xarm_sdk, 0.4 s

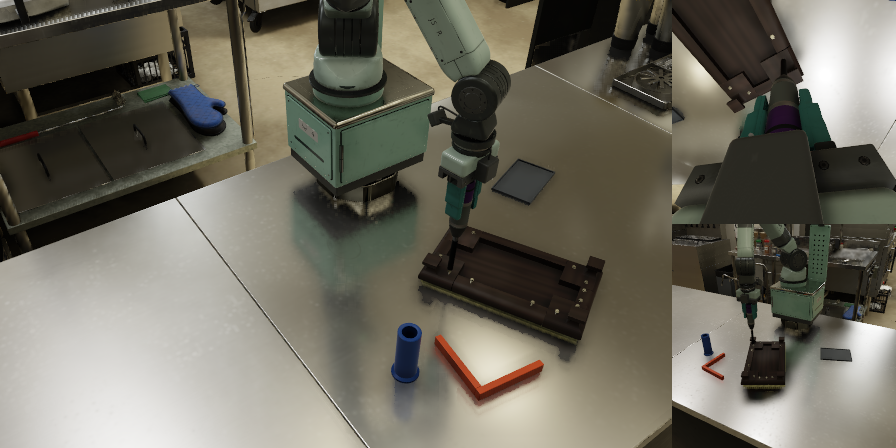R 393 -62 204, -1 0 -100, 17 -99 0, 33. Camera 972 -709 882, -63 42 -65, 56 83 0
arm.set_servo_cartesian([392.5, -61.7, 203.7, -179.8, 0.6, 9.7])
arm.set_gripper_position(299)

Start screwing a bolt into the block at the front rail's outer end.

arm.set_servo_cartesian([393.1, -62.8, 214.7, -179.8, 0.6, 9.7])
arm.set_gripper_position(209)
